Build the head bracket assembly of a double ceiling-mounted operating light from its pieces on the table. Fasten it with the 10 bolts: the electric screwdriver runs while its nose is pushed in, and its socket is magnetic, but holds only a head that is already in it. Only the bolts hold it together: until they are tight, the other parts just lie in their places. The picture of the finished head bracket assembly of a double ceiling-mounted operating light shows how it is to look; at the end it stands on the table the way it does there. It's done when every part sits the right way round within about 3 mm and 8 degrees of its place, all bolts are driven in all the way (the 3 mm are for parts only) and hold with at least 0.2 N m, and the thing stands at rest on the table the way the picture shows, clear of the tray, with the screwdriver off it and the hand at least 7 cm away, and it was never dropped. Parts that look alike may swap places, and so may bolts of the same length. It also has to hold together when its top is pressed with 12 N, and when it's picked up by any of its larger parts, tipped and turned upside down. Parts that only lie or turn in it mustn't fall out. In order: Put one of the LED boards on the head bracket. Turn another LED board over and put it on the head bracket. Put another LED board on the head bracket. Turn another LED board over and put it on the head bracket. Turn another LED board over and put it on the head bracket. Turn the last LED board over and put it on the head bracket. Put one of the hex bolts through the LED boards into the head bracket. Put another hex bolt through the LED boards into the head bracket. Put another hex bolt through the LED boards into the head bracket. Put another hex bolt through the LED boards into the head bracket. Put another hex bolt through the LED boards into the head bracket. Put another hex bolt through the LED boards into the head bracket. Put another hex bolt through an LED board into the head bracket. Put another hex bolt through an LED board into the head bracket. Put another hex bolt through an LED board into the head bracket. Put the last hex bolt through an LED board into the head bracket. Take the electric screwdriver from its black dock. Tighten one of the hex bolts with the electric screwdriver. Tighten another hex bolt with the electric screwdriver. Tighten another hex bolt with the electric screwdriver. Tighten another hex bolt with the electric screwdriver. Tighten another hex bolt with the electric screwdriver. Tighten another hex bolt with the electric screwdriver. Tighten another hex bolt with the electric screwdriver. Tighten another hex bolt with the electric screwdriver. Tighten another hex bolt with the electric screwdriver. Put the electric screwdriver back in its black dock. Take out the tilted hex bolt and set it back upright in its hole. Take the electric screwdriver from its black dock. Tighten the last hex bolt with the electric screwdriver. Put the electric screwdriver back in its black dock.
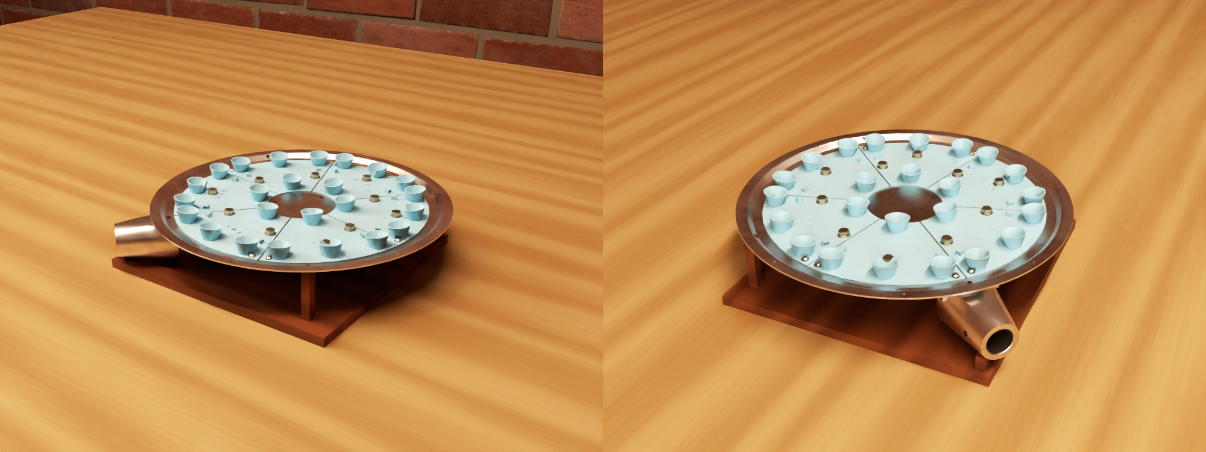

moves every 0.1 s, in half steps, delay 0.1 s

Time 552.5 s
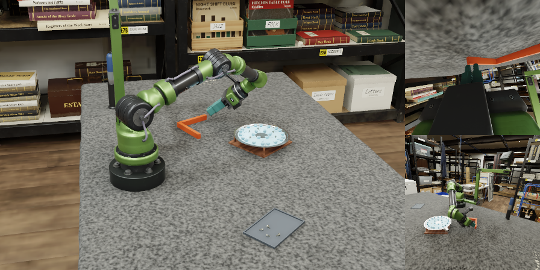C525 R508681691425565513483500401006e511614626

R551456439492534469500
R556466435487536467500
R554474436485536467500
R551480434483536468500
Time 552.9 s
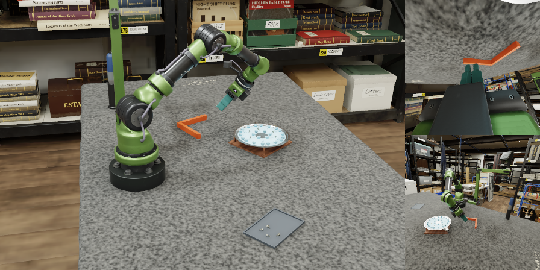C525 R518672678447581524459500409006e505591613

R551484433481536469500
R548488431477536470500
R546490432476536471500
R544490433474536472500
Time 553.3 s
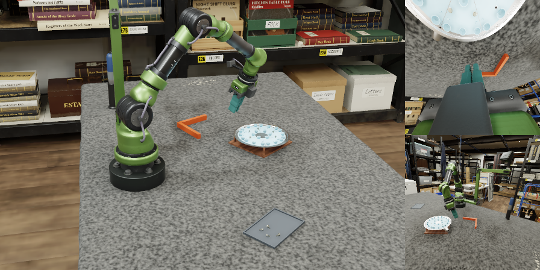C525 R529669663474594522435500424006e495577606

R543490434473536474500
R542492432471536477500
R542496432468536480500
R540498433467536481500
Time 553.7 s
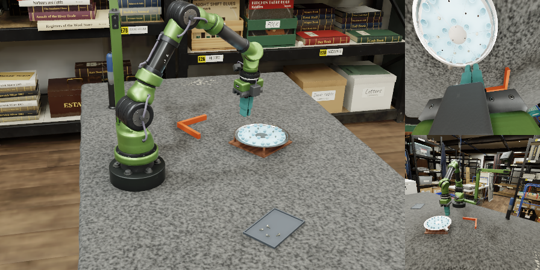C525 R539667648497600505417500445006e486572605

R540502433467536483500
R538510433466536485500
R537518436465536488500
R533530442467534492500
